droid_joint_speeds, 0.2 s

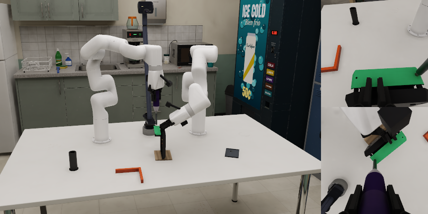R joints 28 -18 19 116 6 80 4, 311 -21 344, 1 2 -100, 66 -76 -1, 35. L joints 21 -1 2 137 73 60 -128, 397 9 196, -16 -83 -54, -98 19 0, 8. Camera 1999 -380 785, -94 21 -28, 22 98 0

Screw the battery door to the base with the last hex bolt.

[0.00, 0.01, 0.00, -0.13, -0.01, 0.12, 0.01, 1.00, 0.00, -0.05, 0.00, -0.01, -0.04, 0.02, 0.07, 0.90]
